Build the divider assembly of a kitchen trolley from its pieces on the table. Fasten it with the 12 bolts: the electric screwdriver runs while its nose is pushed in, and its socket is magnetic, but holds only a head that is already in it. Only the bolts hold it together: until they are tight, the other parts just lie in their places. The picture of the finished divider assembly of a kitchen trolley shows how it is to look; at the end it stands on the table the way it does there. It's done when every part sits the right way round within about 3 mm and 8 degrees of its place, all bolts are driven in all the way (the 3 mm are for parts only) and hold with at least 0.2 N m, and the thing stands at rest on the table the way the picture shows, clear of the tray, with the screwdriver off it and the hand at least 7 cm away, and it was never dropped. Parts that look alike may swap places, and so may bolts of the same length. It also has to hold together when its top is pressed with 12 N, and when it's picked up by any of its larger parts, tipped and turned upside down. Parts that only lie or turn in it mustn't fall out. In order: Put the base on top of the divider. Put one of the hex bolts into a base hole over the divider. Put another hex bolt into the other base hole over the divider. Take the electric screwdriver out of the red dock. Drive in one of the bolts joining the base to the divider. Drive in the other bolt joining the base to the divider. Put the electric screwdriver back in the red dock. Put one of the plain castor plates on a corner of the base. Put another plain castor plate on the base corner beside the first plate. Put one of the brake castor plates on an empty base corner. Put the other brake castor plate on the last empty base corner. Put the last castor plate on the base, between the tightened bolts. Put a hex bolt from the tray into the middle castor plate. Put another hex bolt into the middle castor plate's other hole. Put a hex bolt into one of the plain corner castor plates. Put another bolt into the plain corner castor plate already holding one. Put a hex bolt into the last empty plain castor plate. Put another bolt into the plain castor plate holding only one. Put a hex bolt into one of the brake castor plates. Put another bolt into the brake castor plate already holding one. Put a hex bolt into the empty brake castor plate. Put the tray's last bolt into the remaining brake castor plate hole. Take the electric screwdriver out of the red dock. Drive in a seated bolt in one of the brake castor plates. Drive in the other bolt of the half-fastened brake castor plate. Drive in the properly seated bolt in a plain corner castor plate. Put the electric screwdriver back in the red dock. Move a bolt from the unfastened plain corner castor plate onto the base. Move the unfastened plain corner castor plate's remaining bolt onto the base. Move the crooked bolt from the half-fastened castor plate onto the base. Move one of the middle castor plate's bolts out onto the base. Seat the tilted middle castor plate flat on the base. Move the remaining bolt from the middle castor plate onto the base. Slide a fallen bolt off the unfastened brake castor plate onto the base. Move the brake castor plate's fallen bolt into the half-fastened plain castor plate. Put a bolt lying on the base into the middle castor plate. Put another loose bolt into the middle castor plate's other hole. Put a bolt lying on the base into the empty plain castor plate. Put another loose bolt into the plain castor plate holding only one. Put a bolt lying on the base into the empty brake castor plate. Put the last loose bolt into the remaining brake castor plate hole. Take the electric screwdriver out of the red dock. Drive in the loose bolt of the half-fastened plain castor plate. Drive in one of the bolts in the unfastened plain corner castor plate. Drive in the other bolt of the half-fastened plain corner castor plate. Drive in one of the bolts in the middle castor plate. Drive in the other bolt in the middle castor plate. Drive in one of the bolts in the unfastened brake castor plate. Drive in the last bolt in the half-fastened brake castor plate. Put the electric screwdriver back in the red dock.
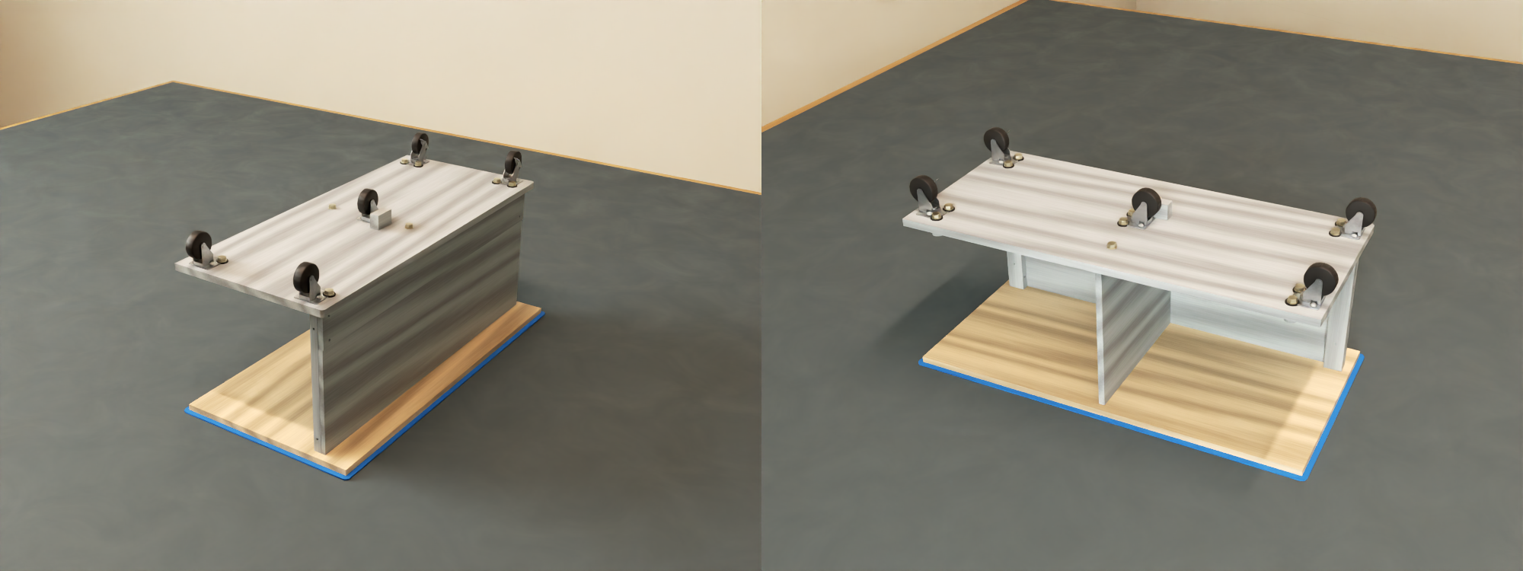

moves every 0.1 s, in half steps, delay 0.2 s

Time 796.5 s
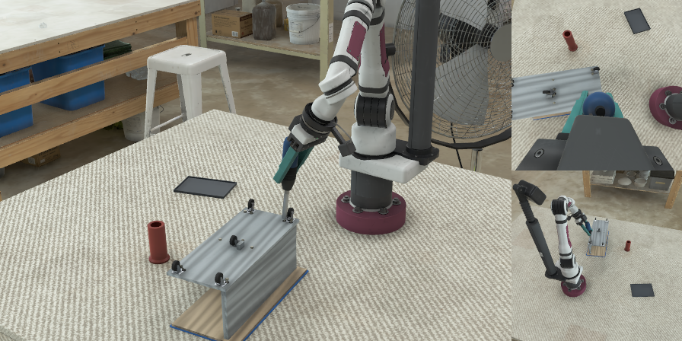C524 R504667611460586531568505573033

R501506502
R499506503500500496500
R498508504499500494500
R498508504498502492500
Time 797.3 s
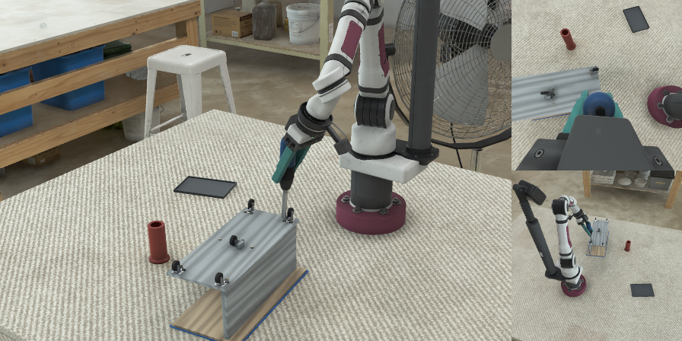C524 R503667612464588532569502573033

hold
R500504500
hold
hold
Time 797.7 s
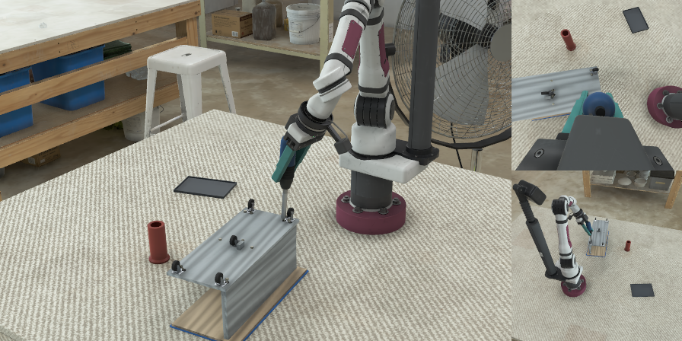C524 R503667612463587532569503573033

hold
hold
hold
hold
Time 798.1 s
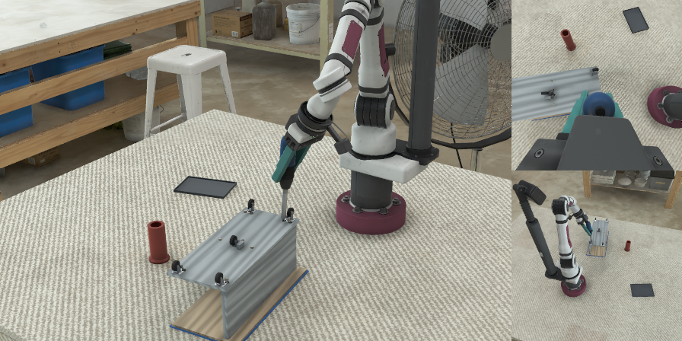C524 R503667612463587532569503573033

hold
R498502501498500497500
R494500501497500495500
R490498503496500493500
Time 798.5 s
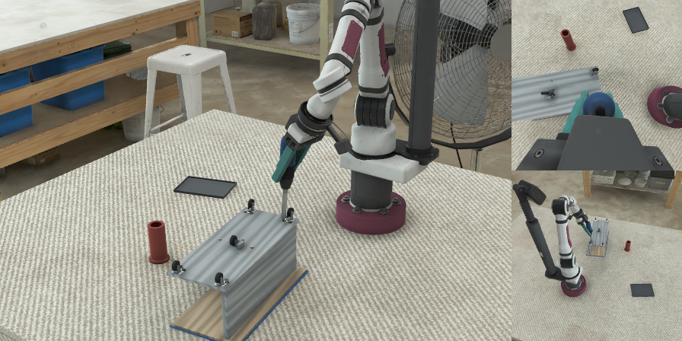C524 R503667612463587532569503573033

R490498503497500495500
R490498503497500495500
R490498503497500495500
R489496504498500497500
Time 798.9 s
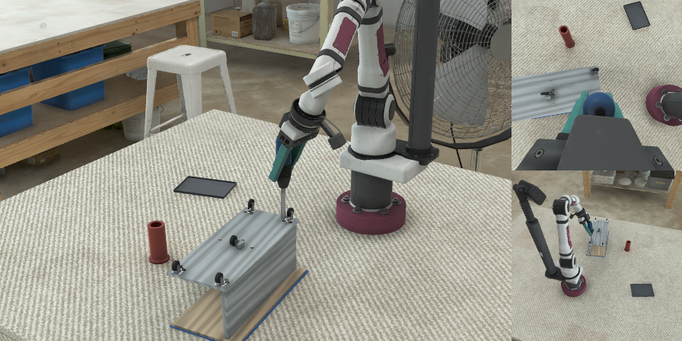C524 R502667612468590530569500572033

R488496503498498497500
R490498503497500495500
R492500502498500492500
R492500502498500492500
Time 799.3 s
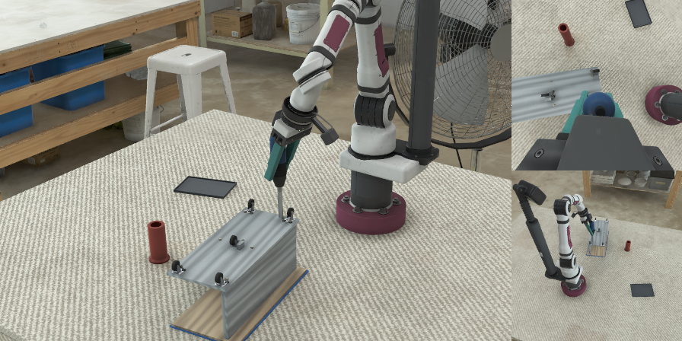C524 R499666613472592528568498573033

R495500503499500494500
hold
hold
R500500500
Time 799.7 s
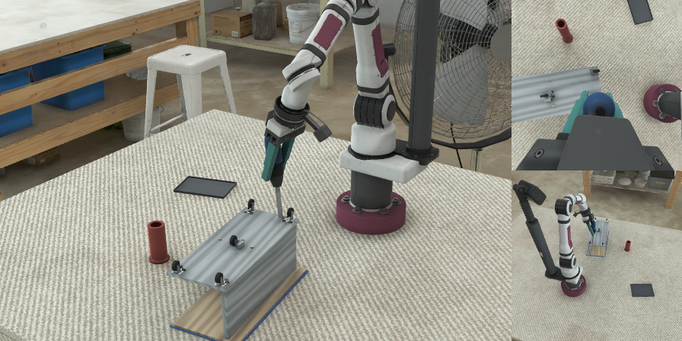C524 R498667613477594527569496573033

hold
R500500500499500498500
R501500497
hold
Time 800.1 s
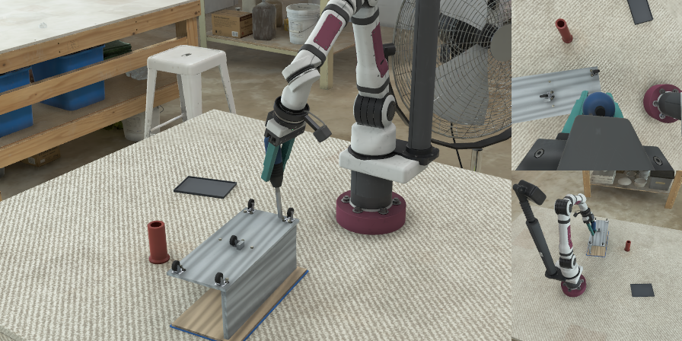C524 R498667614477594527569496573033

R502502499
hold
R500502500500500500500
R502502499501500502500
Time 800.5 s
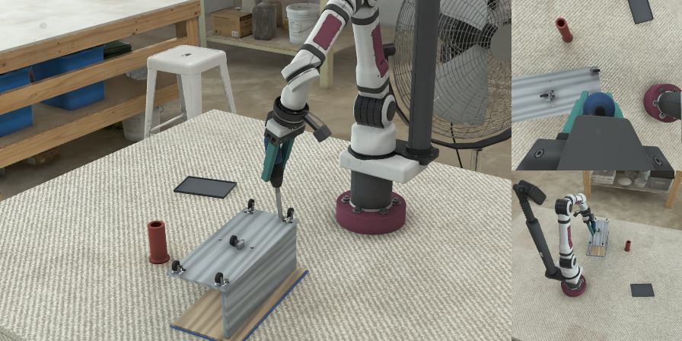C524 R498667613477594527569496573033

R504502500
R506500499500500504500
R508500498500500504500
R510500497502500503500
